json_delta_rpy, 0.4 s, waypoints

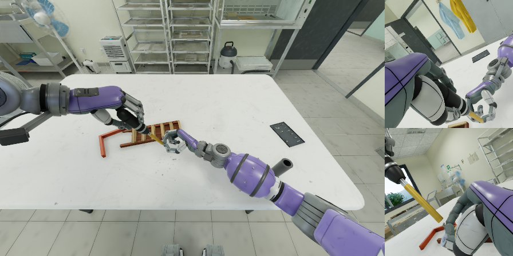R 438 116 881, -17 94 -29, 88 28 38, 0, tips 18 38 106, 19 51 108, 7 43 70, -10 41 62. L 407 161 1046, 18 -33 -93, -45 81 -37, 22, tips 15 -24 125, 24 -62 125, 5 -61 126, -10 -43 56. Base. Head 0 50. Camera 163 0 1308, 64 0 -77, 0 -100 0

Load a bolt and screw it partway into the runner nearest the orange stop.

{"right": {"position": {"x": 0.5, "y": -0.9, "z": 1.6}, "rotation": {"roll": 0.5, "pitch": 0.1, "yaw": -0.3}, "thumb": {"thumb_x": -1.0, "thumb_y": 1.0, "thumb_z": 0.0}, "index": {"index_x": 0.0, "index_y": -0.9, "index_z": -0.9}, "middle": {"middle_x": -0.1, "middle_y": 0.2, "middle_z": 0.3}, "ring": {"ring_x": 0.0, "ring_y": 0.0, "ring_z": 0.1}}, "left": {"position": {"x": 0.2, "y": 0.0, "z": 0.7}, "grip": 0.08, "thumb": {"thumb_x": 2.3, "thumb_y": -22.3, "thumb_z": -6.1}, "index": {"index_x": -1.5, "index_y": 9.9, "index_z": -3.1}, "middle": {"middle_x": 0.3, "middle_y": 10.0, "middle_z": -4.6}, "ring": {"ring_x": 0.0, "ring_y": -0.1, "ring_z": 0.0}}}
